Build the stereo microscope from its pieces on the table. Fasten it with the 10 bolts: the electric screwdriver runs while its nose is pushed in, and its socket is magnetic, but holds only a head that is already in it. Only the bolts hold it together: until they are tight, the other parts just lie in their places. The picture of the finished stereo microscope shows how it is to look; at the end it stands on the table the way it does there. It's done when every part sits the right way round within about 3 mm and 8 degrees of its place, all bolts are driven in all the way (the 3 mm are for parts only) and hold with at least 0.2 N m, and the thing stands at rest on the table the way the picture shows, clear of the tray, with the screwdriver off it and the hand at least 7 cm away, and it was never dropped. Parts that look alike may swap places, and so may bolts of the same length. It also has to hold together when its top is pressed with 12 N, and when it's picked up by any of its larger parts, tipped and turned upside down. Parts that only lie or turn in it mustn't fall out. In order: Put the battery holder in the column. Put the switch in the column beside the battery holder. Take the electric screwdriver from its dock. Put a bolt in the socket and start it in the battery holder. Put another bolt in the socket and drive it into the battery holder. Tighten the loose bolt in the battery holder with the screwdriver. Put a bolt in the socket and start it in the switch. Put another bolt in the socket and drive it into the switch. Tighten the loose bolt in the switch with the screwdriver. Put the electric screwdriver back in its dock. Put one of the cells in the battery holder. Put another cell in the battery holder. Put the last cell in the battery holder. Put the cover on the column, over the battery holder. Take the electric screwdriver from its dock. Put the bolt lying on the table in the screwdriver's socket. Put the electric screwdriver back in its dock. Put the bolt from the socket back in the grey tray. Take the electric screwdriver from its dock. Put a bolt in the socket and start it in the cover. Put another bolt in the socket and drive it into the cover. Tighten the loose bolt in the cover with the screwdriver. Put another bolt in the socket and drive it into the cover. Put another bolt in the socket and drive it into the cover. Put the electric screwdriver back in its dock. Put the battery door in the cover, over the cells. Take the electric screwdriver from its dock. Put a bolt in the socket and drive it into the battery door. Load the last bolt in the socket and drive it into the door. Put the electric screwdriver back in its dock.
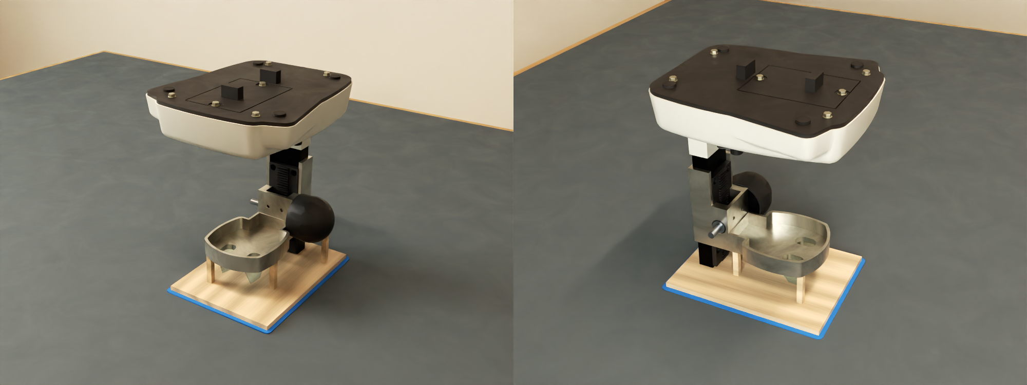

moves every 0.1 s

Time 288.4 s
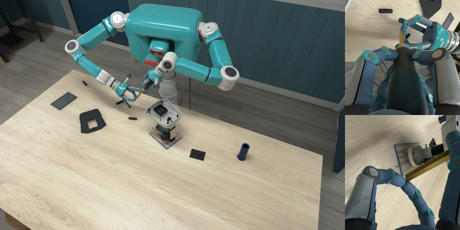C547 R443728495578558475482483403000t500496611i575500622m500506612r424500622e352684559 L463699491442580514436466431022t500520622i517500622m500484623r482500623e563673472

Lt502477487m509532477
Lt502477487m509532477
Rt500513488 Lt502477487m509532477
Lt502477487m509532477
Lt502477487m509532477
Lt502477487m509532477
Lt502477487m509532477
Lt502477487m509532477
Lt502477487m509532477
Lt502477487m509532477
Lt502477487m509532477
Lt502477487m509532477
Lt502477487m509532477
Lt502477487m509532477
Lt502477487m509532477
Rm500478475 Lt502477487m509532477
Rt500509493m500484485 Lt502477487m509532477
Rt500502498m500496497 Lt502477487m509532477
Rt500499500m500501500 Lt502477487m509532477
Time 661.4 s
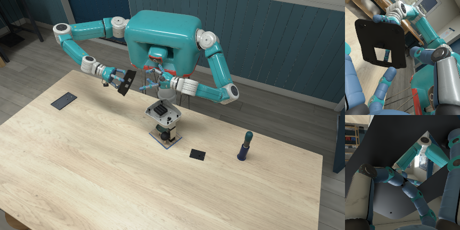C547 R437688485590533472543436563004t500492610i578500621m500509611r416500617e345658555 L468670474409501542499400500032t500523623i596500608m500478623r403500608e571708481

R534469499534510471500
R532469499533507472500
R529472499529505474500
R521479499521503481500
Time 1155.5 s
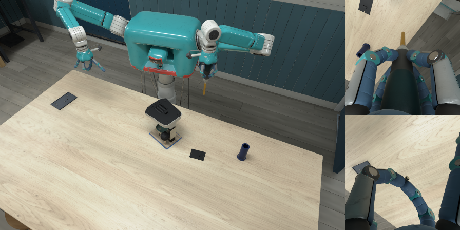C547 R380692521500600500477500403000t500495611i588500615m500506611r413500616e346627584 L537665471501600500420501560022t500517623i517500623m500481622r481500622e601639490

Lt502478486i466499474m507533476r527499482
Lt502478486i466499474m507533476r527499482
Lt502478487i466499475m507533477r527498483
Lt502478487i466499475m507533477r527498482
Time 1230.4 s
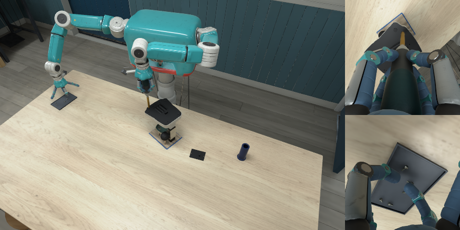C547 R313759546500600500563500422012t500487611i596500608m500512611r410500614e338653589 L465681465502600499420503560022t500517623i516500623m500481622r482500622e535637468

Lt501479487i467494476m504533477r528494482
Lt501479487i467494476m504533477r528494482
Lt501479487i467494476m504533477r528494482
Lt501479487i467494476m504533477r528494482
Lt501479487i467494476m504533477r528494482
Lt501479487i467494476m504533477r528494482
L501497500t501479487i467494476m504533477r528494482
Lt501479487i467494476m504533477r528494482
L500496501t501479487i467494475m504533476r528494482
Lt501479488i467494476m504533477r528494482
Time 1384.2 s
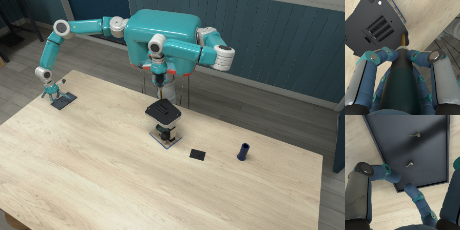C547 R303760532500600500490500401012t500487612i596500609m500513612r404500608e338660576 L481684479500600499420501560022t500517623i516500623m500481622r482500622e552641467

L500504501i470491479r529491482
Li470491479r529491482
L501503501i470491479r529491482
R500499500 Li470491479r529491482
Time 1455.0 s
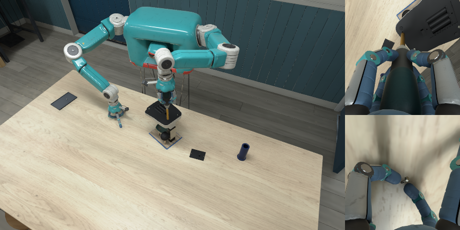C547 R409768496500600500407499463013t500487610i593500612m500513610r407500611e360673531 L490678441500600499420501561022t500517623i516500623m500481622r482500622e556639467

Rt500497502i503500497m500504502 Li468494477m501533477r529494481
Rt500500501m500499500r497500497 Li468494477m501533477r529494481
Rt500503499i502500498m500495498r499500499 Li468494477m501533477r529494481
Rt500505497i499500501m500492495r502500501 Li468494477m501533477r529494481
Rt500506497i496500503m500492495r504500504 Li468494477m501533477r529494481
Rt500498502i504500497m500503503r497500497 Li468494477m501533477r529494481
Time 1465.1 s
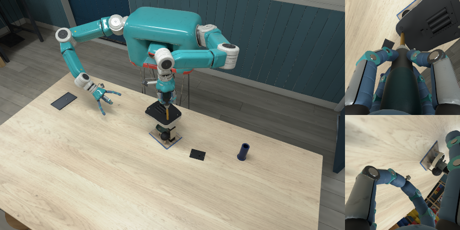C547 R404742500569569479540439432000t500496611i575500622m500506611r424500622e340670568 L490678441501600499420501561022t500517623i516500623m500481622r482500622e556639467

R499492503531532481500 Li468494477m501533477r529494481
R498492503532531481500 Li468494477m501533477r529494481
R498492503529527482500 Li468494477m501533477r529494481
R499493502523520486500 Li468494477m501533477r529494481
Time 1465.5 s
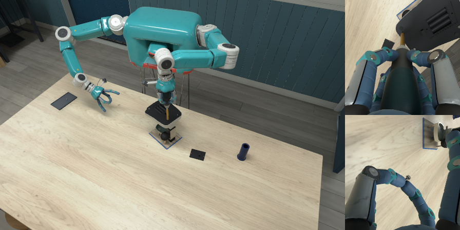C547 R404739501577559476491473404000t500496611i575500622m500506611r424500622e339669571 L489678441501600499420501561022t500517623i516500623m500481622r482500622e556639467

R500495501516513491500 Li468494477m501533477r529494481
R500497500507506496500 Li468494477m501533477r529494481
R500498501 Li468494477m501533477r529494481
Li468494477m501533477r529494481
Li468494477m501533477r529494481
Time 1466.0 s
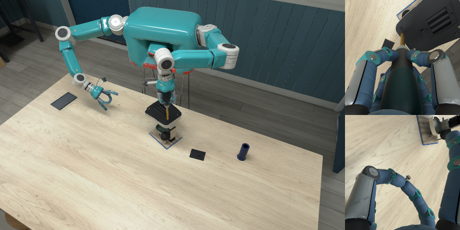C547 R404738501578557475481483403000t500496611i575500622m500506611r424500622e339669571 L489678441501600499420501561022t500517623i516500623m500481622r482500622e556639467

Li468494477m501533477r529494481
Li468494477m501533477r529494481
Rt500512489m500481482 L496494505500500502500i468494477m501533477r529494481
Rt500513488m500480481 L489489512501500504500i468494477m501533477r529494481
L479485520502500506500i468494477m501533477r529494481
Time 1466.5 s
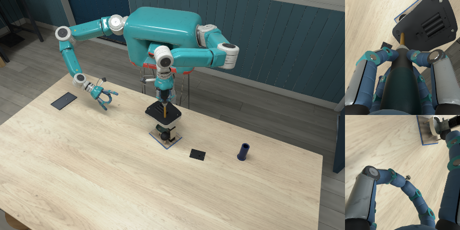C547 R404738501578557475482483403000t500496611i575500622m500506611r424500622e339669571 L486676444496600500421497561022t500517623i516500623m500481622r482500622e556638467

L470484528503500509500i468494477m501533477r529494481
L465488534504500511500i468494477m501533477r529494481
Rm500480480 L464495538504500511500i468494477m501533477r529494481
L465501538503500512500i468494477m501533477r529494481
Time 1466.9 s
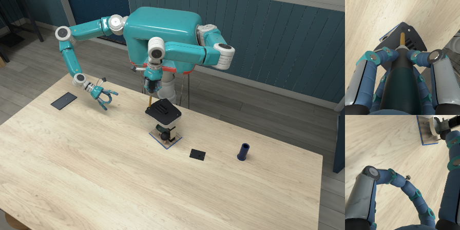C547 R404738501578557475482483403000t500496611i575500622m500506611r424500622e339669571 L472673457483598505422484560022t500517623i516500623m500481622r482500622e551638466

L466505536503500512500i468494477m501533477r529494481
L467508533504500511500i468494477m501533477r529494481
L467511532504500511500i468494477m501533477r529494481
L466513532504500512500i468494477m501533477r529494481
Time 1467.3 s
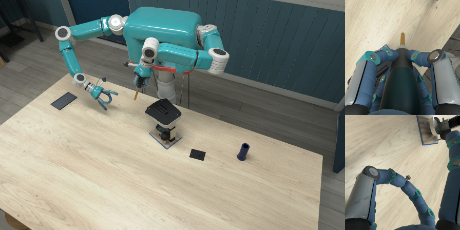C547 R404738501578557475482483403000t500496611i575500622m500506611r424500622e339669571 L455678473465593510427466559022t500517623i516500623m500481622r482500622e546644465

L466515533504500512500i468494477m501533477r529494481
L466515534503500511500i468494477m501533477r529494481
L466514533503500511500i468494477m501533477r529494481
L467517529503500509500i468494477m501533477r529494481
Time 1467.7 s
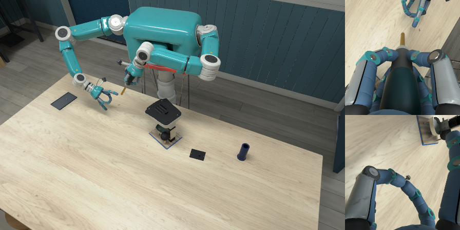C547 R404738501578557475482483403000t500496611i575500622m500506611r424500622e339669571 L439686487450585515434451557022t500517623i516500623m500481622r482500622e538652465

L470521524502500507500i468494477m501533477r529494481
L472525517501500505500i468494477m501533477r529494481
L476528511i468494477m501533477r529494481
L481528507i468494477m501533477r529494481
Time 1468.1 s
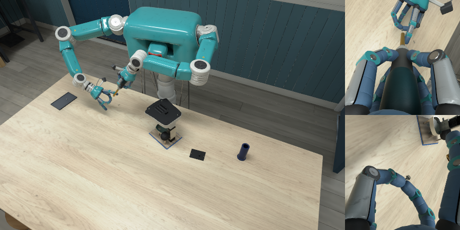C547 R404738501578557475482483403000t500496611i575500622m500506611r424500622e339669571 L428698493445582516436447556022t500517623i516500623m500481622r482500622e528660467

L485524506i468494477m501533477r529494481
L490517505i468494477m501533477r529494481
L494509503i468494477m501533477r529494481
L497502502i468494477m501533477r529494481
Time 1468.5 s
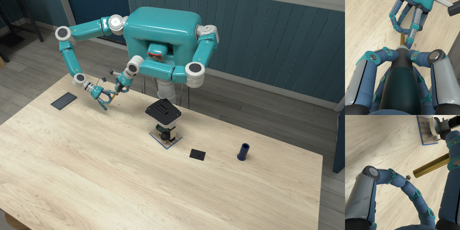C547 R404738501578557475482483403000t500496611i575500622m500506611r424500622e339669571 L423705495445582516436447556022t500517623i516500623m500481622r482500622e523665469

Li468494477m501533477r529494481
Li468494477m501533477r529494481
Li468494477m501533477r529494481
Li468494477m501533477r529494481
Li468494477m501533477r529494481
Li468494477m501533477r529494481
Li468494477m501533477r529494481
Li468494477m501533477r529494481
Li468494477m501533477r529494481
Li468494477m501533477r529494481
Li468494477m501533477r529494481
Li468494477m501533477r529494481
Li468494477m501533477r529494481
Li468494477m501533477r529494481
Li468494477m501533477r529494481
Li468494477m501533477r529494481
Li468494477m501533477r529494481
Li468494477m501533477r529494481
Li468494477m501533477r529494481
Li468494477m501533477r529494481
L501498501i468494477m501533477r529494481
L501499500i468494477m501533477r529494481
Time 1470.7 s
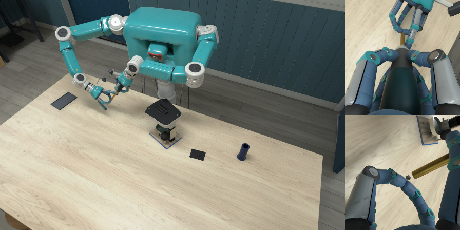C547 R404738501578557475482483403000t500496611i575500622m500506611r424500622e339669571 L423705495445582516436447556022t500517623i516500623m500481622r482500622e523665469

L501501500i468494477m501533477r529494481
L500501500i468494477m501533477r529494480
L500501500i468494477m501533477r529494480
L500501501i468494477m501533477r529494481
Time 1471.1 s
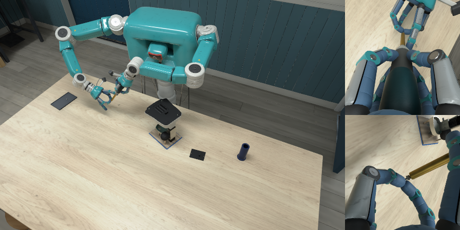C547 R404738501578557475482483403000t500496611i575500622m500506611r424500622e339669571 L423707494445582516436447556022t500517623i516500623m500481622r482500622e523666469

Li468494477m501533477r529494481
L500499502i468494477m501533477r529494481
L501499502502498499500i468494477m501533477r529494481
L501499502509486497500i468494477m501533477r529494481
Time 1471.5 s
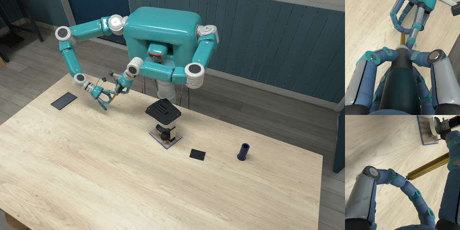C547 R404738501578557475482483403000t500497609i575500622m500504609r424500622e339669571 L423708494446582516434446552022t500517623i516500623m500481622r482500622e523666469

Rm500481482 L501498502517472494500i468494477m501533477r529494481
Rt500512490m500482483 L500497502523464493500i468494477m501533477r529494481
L500497502525461493500i468494477m501533477r529494481
L501498502526459493500i468494477m501533477r529494481
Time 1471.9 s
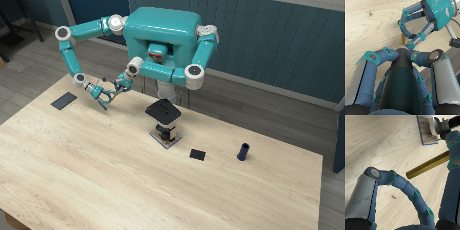C547 R404738501578557475482483403000t500498610i575500622m500504610r424500622e339669571 L423708495445582515416446491022t500517623i516500623m500481622r482500622e523669469

Rt500512489m500481482 L501498502526459492500i468494477m501533477r529494481
L501498501525462493500i468494477m501533477r529494481
L500497501522467494500i468494477m501533477r529494481
Rm500480481 L501498501514479496500i468494477m501533477r529494481
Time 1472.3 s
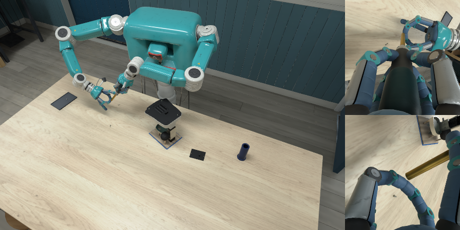C547 R404738501578557475482483403000t500498610i575500622m500504610r424500622e339669571 L423708495446583515430465438022t500517623i516500623m500481622r482500622e522672470

Li468494477m501533477r529494481
Rt500513488 Li468494477m501533477r529494481
L500497501i468494477m501533477r529494481
Li468494477m501533477r529494481
Li468494477m501533477r529494481
Li468494477m501533477r529494481
Li468494477m501533477r529494481
Li468494477m501533477r529494481
Li468494477m501533477r529494481
Li468494477m501533477r529494481
Li468494477m501533477r529494481
Li468494477m501533477r529494481
Li468494477m501533477r528494481
Li468494477m501533477r528494481
Li468494477m501533477r528494481
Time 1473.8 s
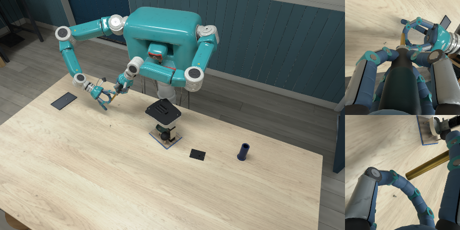C547 R404738501578557475482483403000t500498610i575500622m500504610r424500622e339669571 L423708495446583515434469432022t500517623i516500623m500481622r482500622e522673470

Li468494477m501533477r528494481
Li468494477m501533477r528494481
Li468494477m501533477r528494482
Li468494477m501533477r528494482
Li468494477m501533477r528494482
Li468494477m501533477r528494482
Li468494477m501533477r528494482
Li468494477m501533477r528494482
Li468494477m501533477r528494482
Li468494477m501533477r528494482
Li468494477m501533477r528494482
Li468494477m501533477r528494482
Li468494477m501533477r528494482
Li468494477m501533477r528494482
Li468494477m501533477r528494482
Li468494477m501533477r528494482
Li468494477m501533477r528494482
Li468494477m501533477r528494482
Li468494477m501533477r528494482
Li468494477m502533477r528494482
Li468494477m502533477r528494482
Li468494477m502533477r528494482
Li468494477m502533477r528494482
Rt500512489i501500500m500481482r499500500 Li468494477m502533477r528494482
Rt500505494i508500496m500489490r492500496 Li468494477m502533477r528494482
Rt500495499i514500492m500502498r486500492 Li468494477m502533477r528494482
Rt500489501i512500493m500509501r485500490 Li468494477m502533477r528494482
Ri511500493 Li468494477m502533477r528494482
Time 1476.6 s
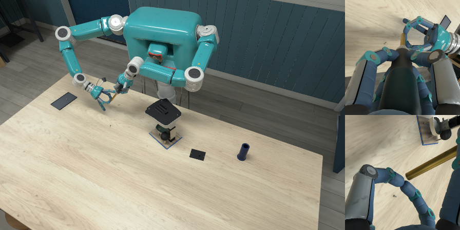C547 R404738501578557475482483403003t500491610i587500615m500507610r411500614e339669571 L423708495446583515434469432022t500517623i516500623m500481622r482500622e522673470

Ri509500493r491500493 Li468494477m502533477r528494482
Ri508500494r495500496 Li468494477m502533477r528494482
Li468494477m502533477r528494482
Rr498500499 L501497501i468494477m502533477r528494482
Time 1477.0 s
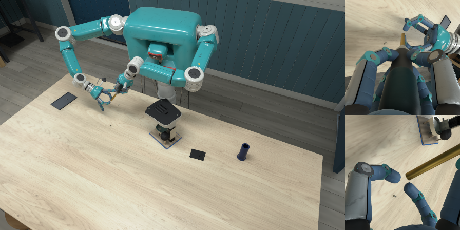C547 R404738501578557475482483403012t500487611i596500609m500512611r405500609e339669571 L423708495446583515434469432022t500517623i516500623m500481622r482500622e522673470

R500498501 L502496501i468494477m502533477r528494482
R497496502 L504494500i468494477m502533477r528494482e503494498
R491492504 L508488499i468494477m502533477r528494482
R485491506495496502500 L511483498498503501500i468494477m502533477r528494482
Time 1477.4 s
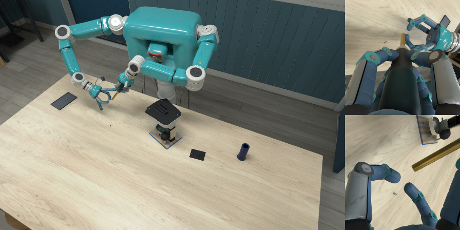C547 R401736501578557475482482403012t500487611i596500608m500513611r404500609e339668572 L426705494446583515434468432022t500517623i516500623m500481622r482500622e524671470

R481494509486489508500 L512481497493510502500i468494477m502533477r528494482
R478498510478481513500 L511481497487519503500i468494477m502533477r528494482
R477502511472475516500 L509481497481529505500i468494477m502533477r528494482
R476504511469471517500 L508481497478535506500i468494477m502533477r528494482
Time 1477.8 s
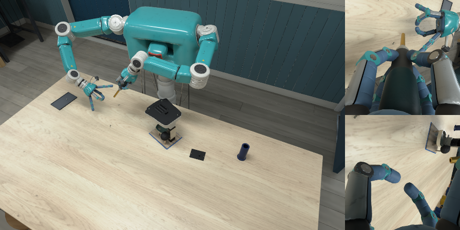C547 R392737505574563477511454412012t500487611i596500608m500513611r404500609e338665578 L429699493446583514421455459022t500517623i516500623m500481622r482500622e528665467

R477505511469470518500 L509481497477537507500i468494477m502533477r528494482
R477504511470469518500 L510482496476537507500i468494477m502533477r528494482
R478504511471468517500 L510482496476537507500i468494477m502533477r528494482
R478505511472466517500 L509482497478535507500i468494477m502533477r528494482
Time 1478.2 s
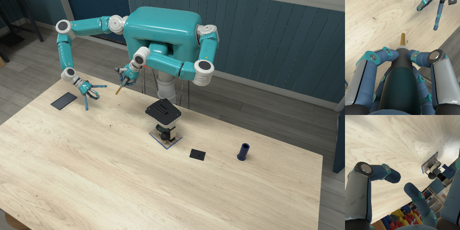C547 R382739509567571479559432456012t500487611i596500608m500513611r404500609e337665583 L433692491446583516421444523022t500517623i516500623m500481622r482500622e532660466

R477505511473466517500 L507485498482528506500i468494477m502533477r528494482
R477504511474465517500 L504489499488519504500i468494477m502533477r528494482
R477503512474464516500 L502494500494509502500i468494477m502533477r528494482
R476504512475463516500 Li468494477m502533477r528494482
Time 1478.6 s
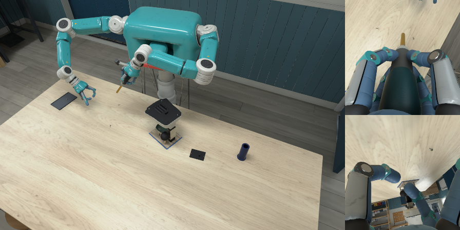C547 R370743515557580483581448528012t500487611i596500608m500513611r404500609e337664587 L435688491445582516436447556022t500517623i516500623m500481622r482500622e534658466

R476504511477462516500 Li468494477m502533477r528494482
R477505511478461515500 Li468494477m502533477r528494482
R477506511479460515500 Li468494477m502533477r528494482
R477506512480460514500 Li468494476m502533477r528494482
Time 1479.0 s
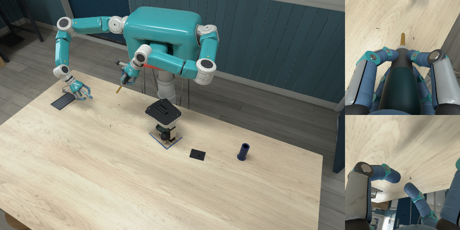C547 R361746519549586486560478577012t500487611i596500608m500513611r404500609e337664590 L435688490445582516436447555022t500517623i516500623m500481622r482500622e534658466

R476505512481459514500 Li468494476m502533477r528494482
R477504512482459514500 Li468494477m502533477r528494482
R477504512483458513500e500495504 Li468494477m502533477r528494482
R478504512484457513500 Li468494476m502533477r528494482
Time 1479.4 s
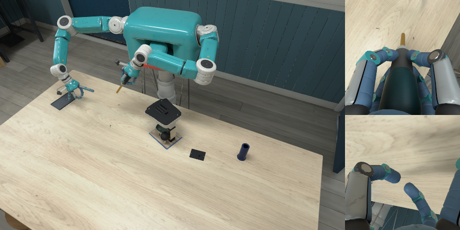C547 R349749524538592490497513599012t500487611i596500608m500513611r404500609e337663592 L435688491445582516436447555022t500517623i516500623m500481622r482500622e534658466

R479503511485457513500 Li468494476m502533477r528494482
R479503511487457512500 Li468494476m502533477r528494482
R478503511488456511500 Li468494477m502533477r528494483
R477504510489455511500 Li468494477m502533477r528494483
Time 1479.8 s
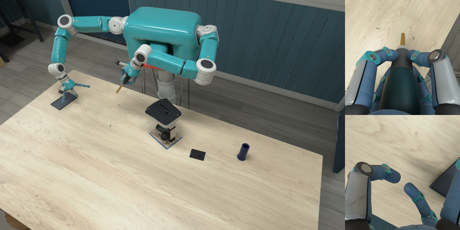C547 R341751528528596492442524578012t500487611i596500608m500513611r404500609e338662594 L435688491445582516436447555022t500517623i516500623m500481622r482500622e534658466

R478505510491455511500 Li468494476m502533476r528494482
R478504509492455511500 Li468494477m502533477r528494482
R477504510493454511500 Li468494477m502533477r528494482
R476505511494454510500 Li468494477m502533477r528494482
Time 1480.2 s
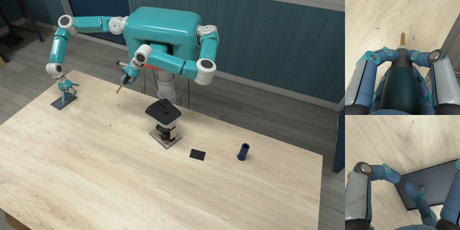C547 R329754533515599495402516511012t500487611i596500608m500513611r404500609e338663595 L435688491445582516436447555022t500517623i516500623m500481622r482500622e534658466

R476506512496454509500 Li468494477m502533477r528494482
R476507512497454509500 Li468494477m502533477r528494482
R477507511498453509500 Li468494477m502533477r528494482
R480507509500457508500 Li468494477m502533477r528494482
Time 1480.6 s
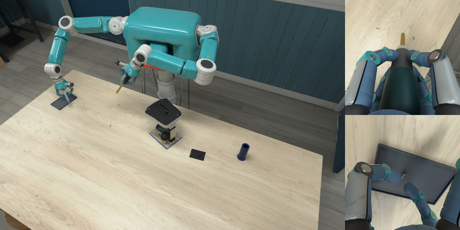C547 R320757537506600498412504453012t500487611i596500608m500513611r404500609e338665595 L435688491445582516436447555022t500517623i516500623m500481622r482500622e534658466

R483506507501466506500 Li468494477m502533477r528494482
R488504505500476504500 Li468494477m502533477r528494482
R495501503500488502500 Li468494477m502533477r528494482
Li468494477m502533477r528494482
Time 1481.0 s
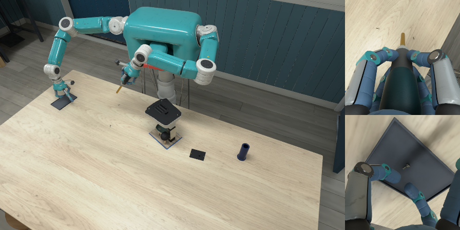C547 R314760539500600500435500424012t500487611i596500608m500513611r404500609e338666595 L435688491445582516436447555022t500517623i516500623m500481622r482500622e534658466

Li468494477m502533477r528494482
R500498501 Li468494477m502533477r528494482
Li468494477m502533477r528494482
Li468494477m502533477r528494482
Li468494477m502533477r528494482
Li468494477m502533477r528494482
Li468494477m502533477r528494482
Li468494477m502533477r528494482
Li468494477m502533477r528494482
Li468494477m502533477r528494482
Li468494477m502533477r528494482
Li468494477m502533477r528494482
R500500500 Li468494477m502533477r528494482
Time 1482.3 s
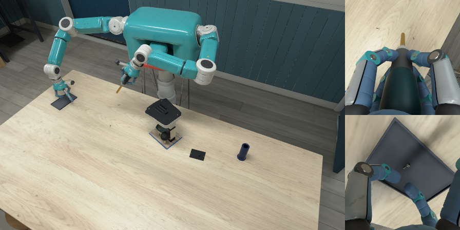C547 R314760539500600500435500424012t500487611i596500608m500513611r404500609e338666595 L435688491445582516436447555022t500517623i516500623m500481622r482500622e534658466

R501504500 Li468494477m502533477r528494482
R502509500 Li468494476m502533476r528494482
R502512500500501500500 Li468494476m502533476r528494482
R502513499500502500500 Li468494477m502533477r528494482
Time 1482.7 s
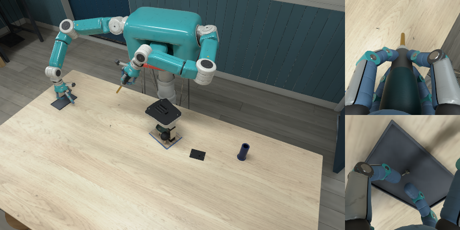C547 R315765539500600500434500425012t500487611i596500608m500513611r404500609e338669594 L435688491445582516436447555022t500517623i516500623m500481622r482500622e534658466

R501510500 Li468494477m502533477r528494482
R500506500 Li468494477m502533477r528494482
R500504501 Li468494477m502533477r528494482
R500502501 Li468494476m502533476r528494482
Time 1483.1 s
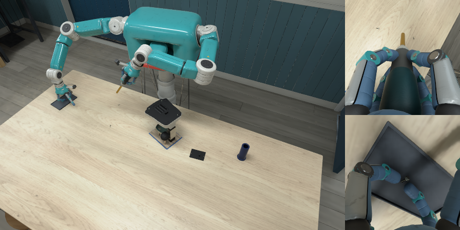C547 R315768539500600500434500425012t500487611i596500608m500512611r404500609e338672593 L435688491445582516436447555022t500517623i516500623m500481622r482500622e534658466

R500501501 Li468494476m502533476r528494482
Li468494477m502533477r528494482
Li468494477m502533477r528494482
Rm500501501 Li468494477m502533477r528494482
Rt500502501m500498501 Li468494476m502533476r528494482
Rt500504501m500496501 Li468494476m502533476r528494482
Li468494477m502533477r528494482
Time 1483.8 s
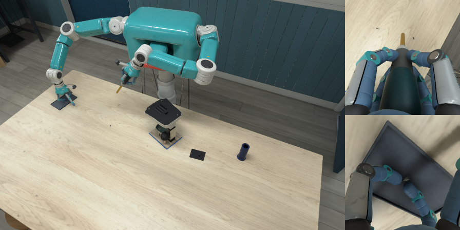C547 R314768538500600500434500425008t500489611i596500608m500510611r404500609e338672593 L435688491445582516436447555022t500517623i516500623m500481622r482500622e534658466

Rt500504501m500496501 Li468494477m502533477r528494482
Rt500504501m500496501 Li468494477m502533477r528494482
Rt500504501m500496501 Li468494476m502533476r528494482
Rt500500501m500499500 Li468494476m502533476r528494482
